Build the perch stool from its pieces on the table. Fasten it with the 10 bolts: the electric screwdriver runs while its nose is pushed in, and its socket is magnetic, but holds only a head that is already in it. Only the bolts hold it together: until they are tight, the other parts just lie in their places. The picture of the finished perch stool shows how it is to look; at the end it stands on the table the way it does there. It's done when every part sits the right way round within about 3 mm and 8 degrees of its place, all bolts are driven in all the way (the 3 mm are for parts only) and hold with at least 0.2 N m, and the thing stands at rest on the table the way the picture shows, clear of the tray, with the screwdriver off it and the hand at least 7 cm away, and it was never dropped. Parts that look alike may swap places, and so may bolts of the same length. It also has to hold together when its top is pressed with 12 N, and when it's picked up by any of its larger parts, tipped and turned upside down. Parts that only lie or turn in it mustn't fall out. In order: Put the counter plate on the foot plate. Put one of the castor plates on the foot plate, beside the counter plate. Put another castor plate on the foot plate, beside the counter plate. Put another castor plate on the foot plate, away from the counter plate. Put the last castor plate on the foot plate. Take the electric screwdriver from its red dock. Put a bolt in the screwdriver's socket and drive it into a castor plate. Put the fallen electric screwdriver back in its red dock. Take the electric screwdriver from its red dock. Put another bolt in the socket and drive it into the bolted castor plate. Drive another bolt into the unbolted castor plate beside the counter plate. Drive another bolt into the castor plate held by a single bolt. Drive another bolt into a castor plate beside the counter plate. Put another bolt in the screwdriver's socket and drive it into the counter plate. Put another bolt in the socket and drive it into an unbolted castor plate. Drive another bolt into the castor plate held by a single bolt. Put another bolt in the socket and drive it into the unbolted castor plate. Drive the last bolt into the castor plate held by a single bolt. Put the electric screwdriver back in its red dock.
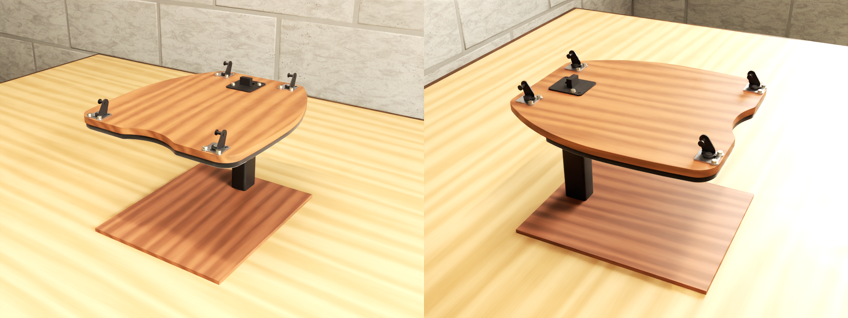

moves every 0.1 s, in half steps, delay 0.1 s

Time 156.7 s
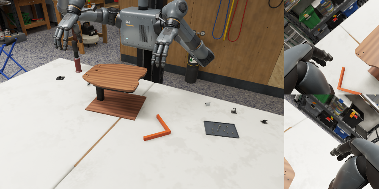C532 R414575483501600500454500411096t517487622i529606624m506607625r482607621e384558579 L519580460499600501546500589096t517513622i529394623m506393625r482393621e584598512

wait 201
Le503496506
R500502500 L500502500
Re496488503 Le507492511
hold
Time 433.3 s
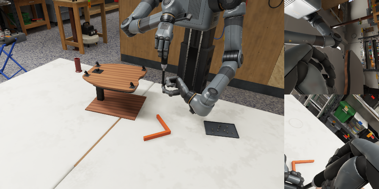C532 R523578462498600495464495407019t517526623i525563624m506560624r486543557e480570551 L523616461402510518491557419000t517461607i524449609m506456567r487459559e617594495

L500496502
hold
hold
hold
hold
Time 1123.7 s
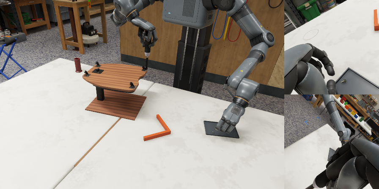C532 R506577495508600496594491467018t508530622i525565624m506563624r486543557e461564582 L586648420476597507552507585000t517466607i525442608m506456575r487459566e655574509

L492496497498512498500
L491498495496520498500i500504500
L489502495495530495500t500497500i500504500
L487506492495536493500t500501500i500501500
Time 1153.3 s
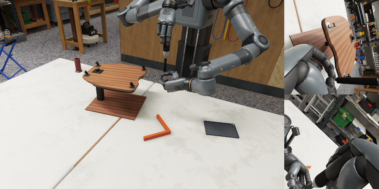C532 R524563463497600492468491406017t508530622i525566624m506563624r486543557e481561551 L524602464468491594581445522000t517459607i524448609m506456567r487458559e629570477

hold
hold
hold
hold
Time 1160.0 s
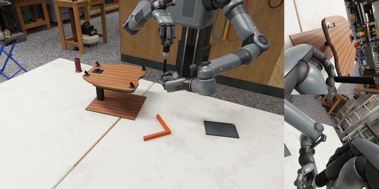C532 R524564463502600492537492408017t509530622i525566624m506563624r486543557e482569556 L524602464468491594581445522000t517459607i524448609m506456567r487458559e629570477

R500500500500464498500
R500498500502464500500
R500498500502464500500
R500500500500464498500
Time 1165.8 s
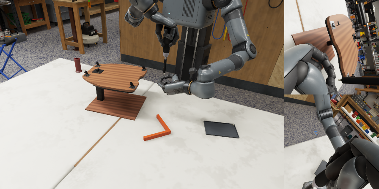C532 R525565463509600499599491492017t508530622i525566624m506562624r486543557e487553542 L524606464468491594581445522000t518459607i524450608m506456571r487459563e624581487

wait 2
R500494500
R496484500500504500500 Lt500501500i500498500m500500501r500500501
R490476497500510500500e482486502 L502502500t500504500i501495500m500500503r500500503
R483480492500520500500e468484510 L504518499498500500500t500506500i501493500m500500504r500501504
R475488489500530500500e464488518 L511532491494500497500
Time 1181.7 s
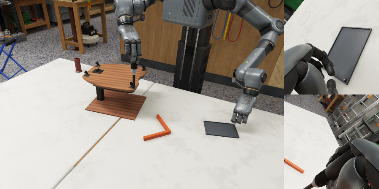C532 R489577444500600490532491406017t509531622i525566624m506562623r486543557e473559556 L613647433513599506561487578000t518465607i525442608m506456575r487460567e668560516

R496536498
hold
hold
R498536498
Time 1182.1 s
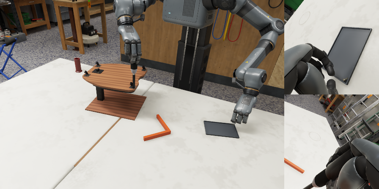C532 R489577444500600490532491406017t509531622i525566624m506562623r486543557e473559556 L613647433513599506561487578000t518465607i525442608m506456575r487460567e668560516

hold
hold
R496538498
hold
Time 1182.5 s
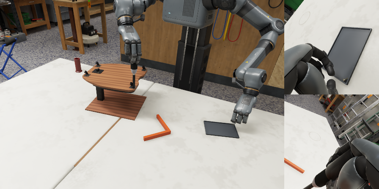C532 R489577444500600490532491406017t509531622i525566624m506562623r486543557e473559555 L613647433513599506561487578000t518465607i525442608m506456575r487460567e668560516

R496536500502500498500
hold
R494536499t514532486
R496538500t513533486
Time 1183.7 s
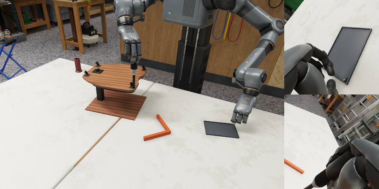C532 R489577444500599489532490406016t508531622i525566624m506562623r486543557e475561555 L613647433513599506561487578000t518465607i525442608m506456575r487460567e668560516

hold
hold
hold
R496536498
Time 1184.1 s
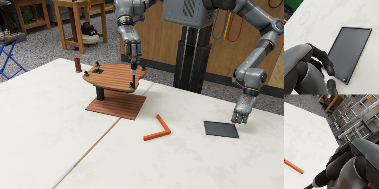C532 R489577444500599489532490406016t508531622i525566624m506562623r486543557e476561555 L613647433513599506561487578000t518465607i525442608m506456575r487460567e668560516

hold
hold
hold
hold
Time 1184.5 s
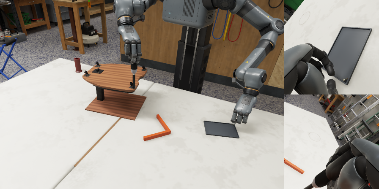C532 R489577444500599490532490406016t508531622i525566624m506562623r486543557e476561555 L613647433513599506561487578000t518465607i525442608m506456575r487460567e668560516

hold
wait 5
Lt500498500
L499502496500496500500t500494500i500504500
L498498498500490500500
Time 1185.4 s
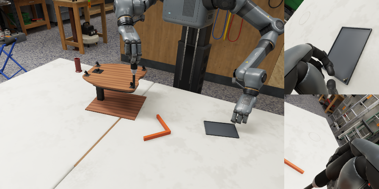C532 R489577444500599490532490406016t508531622i525566624m506562623r486543557e476561555 L613647433513599506560487579000t518464607i525442608m506456575r487460567e668561517

L500500500498480500500i500504500
L500504502498470500500t500497500i500504500
L500506502498466502500t500500499i500501499r500500499
L500508500496464501500t500498499i500502499m500500497r500500498
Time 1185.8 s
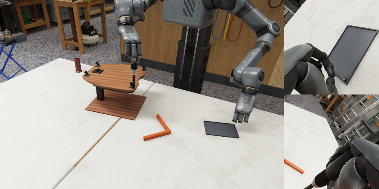C532 R489577444500599490532490406016t508531622i525566624m506562623r486543557e476561555 L613646434512599506546489588000t518459608i524447609m506456575r487460567e664568524

L500510500496464500500i500502499r500500497
L500510502498466500500m500500497r500500497
L502510502498466502500m500500497r500500497
L502510502496464501500i500502499m500500497
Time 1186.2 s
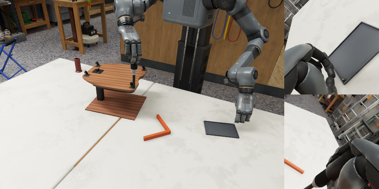C532 R489577444500599490532490406016t508531622i525566624m506562623r486543557e476561555 L614648435508599507520492598000t517459607i524447608m506456572r487460564e657577532

L500510502496464500500m500500497r500499498
L500512502498466500500
L500512502498466500500r500499499
L500510502498464502500r500499499
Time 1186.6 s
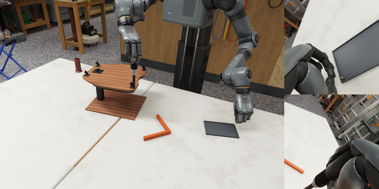C532 R489577444500599490532490406016t508531622i525566624m506562623r486543557e476561555 L615650437506600506493494600000t517459607i524448608m506456568r487459561e649584538

L500508500496464501500
L500510500496466500500
L498510498498466500500e465522504
L499510496498466500500
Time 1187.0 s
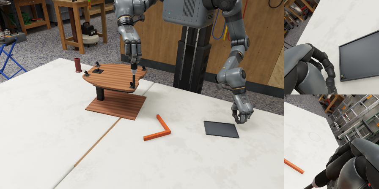C532 R489577444500599490532490406016t508531622i525566624m506562623r486543557e476561555 L615651438503600504466497594000t517459607i524448608m506456568r487458561e640589540

L499508496498464500500
L498508498498464502500
L498508498498466502500e477512491
L496508498498466500500e490506483
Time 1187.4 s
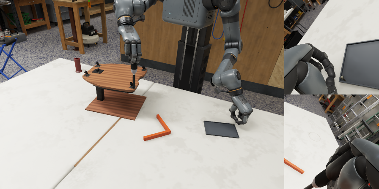C532 R489577444500599490532490406016t508531622i525566624m506562623r486543557e476561555 L615652438500600503442498581000t517459607i524448608m506456568r487458561e633593540

L499508496498464500500
L499506496498464502500e482508482
L496506498498470500500e494504481
L499504496498478500500
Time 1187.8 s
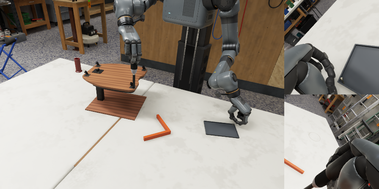C532 R489577444500599490532490406016t508531622i525566624m506562623r486543557e476561555 L615653438499600500422499563000t517459607i524448608m506456568r487458561e630594536

L499506496500488500500e499500492
hold
hold
hold
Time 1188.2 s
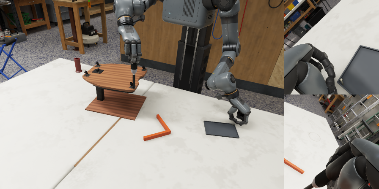C532 R489577444500599490532490406016t508531622i525566624m506562623r486543557e476561555 L615653438499600499418499557000t517459607i524448608m506456568r487458561e630594535

hold
hold
L499504496
L499506496
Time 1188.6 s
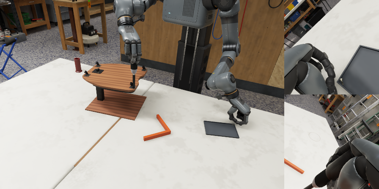C532 R489577444500599490532490406016t508531622i525566624m506562623r486543557e476561555 L615653438499600499418499557000t517459607i524448608m506456568r487458561e630594535

L499506496
L497506496
L497508496
L499508496
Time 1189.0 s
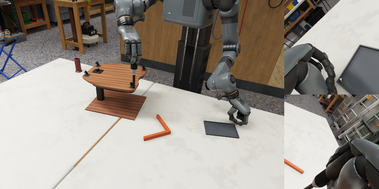C532 R489577444500599490532490406016t508531622i525566624m506562623r486543557e476561555 L615654438499600499418499557000t517459607i524448608m506456568r487458561e630595534

hold
hold
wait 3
L495502493
L491502491
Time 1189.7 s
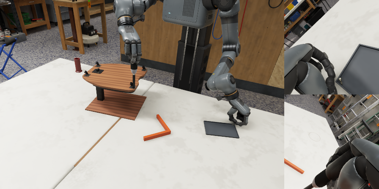C532 R489577444500599490532490406016t508531622i525566624m506562623r486543557e476561555 L615655438499600499418499557000t517459607i524448608m506456568r487458561e629595534

L489502491
L489502491
L489504491
L487504490
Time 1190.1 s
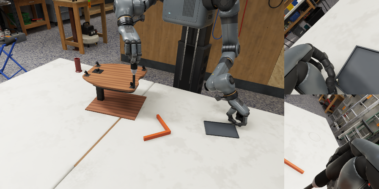C532 R489577444500599490532490406016t508531622i525566624m506562623r486543557e476561555 L613654436499600499418499557000t517459607i524448608m506456568r487458561e628595533

L487502490
L487502492
L487504492
L489504493
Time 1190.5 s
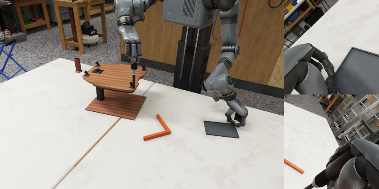C532 R489577444500599490532490406016t508531622i525566624m506562623r486543557e476561555 L611654435499600499418499557000t517459607i524448608m506456568r487458561e627596531

L493498493
L497494494
L497496494
L499500496
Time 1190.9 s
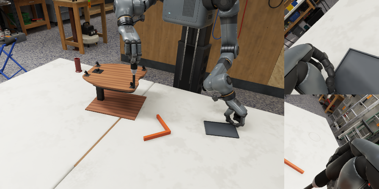C532 R489577444500599490532490406016t508531622i525566624m506562623r486543557e476561555 L610653435499600499418499557000t517459607i524448608m506456568r487458561e626596531

hold
hold
hold
L496500498
L494488499t500501500i500499500m500500502r500501502
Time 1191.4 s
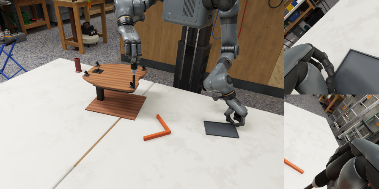C532 R489577444500599490532490406016t508531622i525566624m506562623r486543557e476561555 L610653435499600499418499557000t517459607i524448608m506456568r487458561e626596531

L492478501t500505500i500496500m500500505r500501505
L492476501t500506500i500494500m500500506r500501505
L494480499m500500505r500500504
Lr500500502
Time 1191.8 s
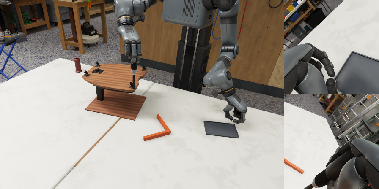C532 R489577444500599490532490406016t508531622i525566624m506562623r486543557e476561555 L609648436499600499418499557000t517464607i525443608m506456574r487460566e626596532

hold
hold
hold
hold
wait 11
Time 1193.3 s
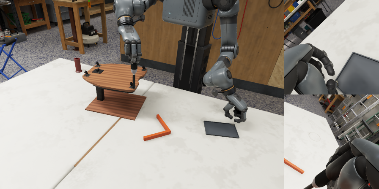C532 R489577444500599490532490406016t508531622i525566624m506562623r486543557e476561555 L609647436499600499418499557000t517465607i525442608m506456575r487460567e626596532

hold
hold
hold
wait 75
L499502496
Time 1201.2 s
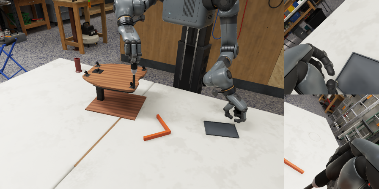C532 R489577444500599490532490406016t508531622i525566624m506562623r486543557e476561555 L609647436499600499418499557000t517465607i525442608m506456575r487460567e626596532

L499500494502508500500
L501498494502518500500
L503496492504526500500e536488504
L503496492504532500500
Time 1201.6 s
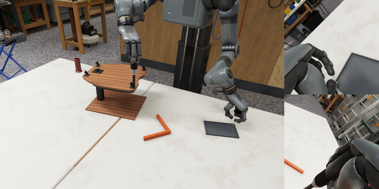C532 R489577444500599490532490406016t508531622i525566624m506562623r486543557e476561555 L609647436499600501423499564000t517465607i525442608m506456575r487460567e630594532

L505494493504536500500
L503494490506536501500
L505494491506536501500
L505494491504534500500
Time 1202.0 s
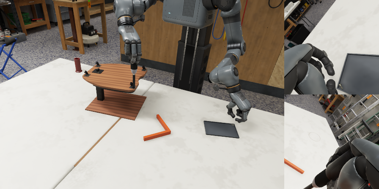C532 R489577444500599490532490406016t508531622i525566624m506562623r486543557e476561555 L610645434499600504444496582000t517465607i525442608m506456575r487460567e639591533

L505494491504534500500
L503494490506536501500
L501496492506536503500e543472493
L501496492506536503500
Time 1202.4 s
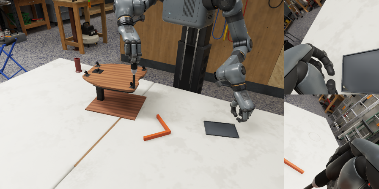C532 R489577444500599490532490406016t508531622i525566624m506562623r486543557e476561555 L612643433500600508468493594000t517465607i525442608m506456575r487460567e647585532

L503500492504534500500
L501502490504534500500
L501508492506536501500
L499510494506536503500
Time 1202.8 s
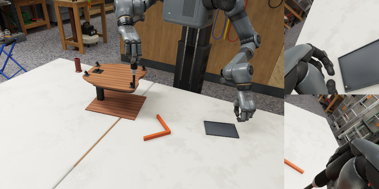C532 R489577444500599490532490406016t508531622i525566624m506562623r486543557e476561555 L612642433502599511495489599000t517465607i525442608m506456575r487460567e655579529

L499512496504534502500
L499512496504534500500
L499512496506536501500
L499512496506536501500
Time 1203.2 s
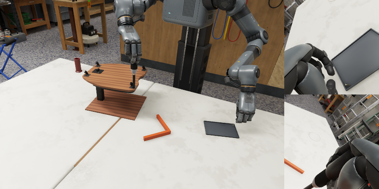C532 R489577444500599490532490406016t508531622i525566624m506562623r486543557e476561555 L612644433504599513522486597000t517465607i525442608m506456575r487460567e661573525

L499512496506534501500
L499512494504532500500
L499510494504526500500
L499510496504518500500
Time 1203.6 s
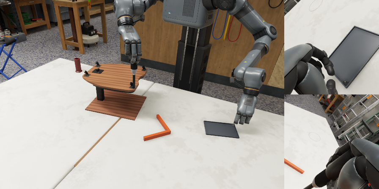C532 R489577444500599490532490406016t508531622i525566624m506562623r486543557e476561555 L613647432508599515546483587000t517465607i525442608m506456575r487460567e664566518

L496506498502510500500
hold
hold
hold
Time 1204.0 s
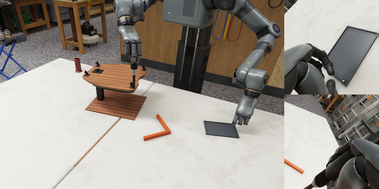C532 R489577444500599490532490406016t508531622i525566624m506562623r486543557e476561555 L613647433508598515551483584000t517465607i525442608m506456575r487460567e665565517

hold
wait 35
L499506496t500502500i500498500
L496514501502496500500
L491522505502494500500
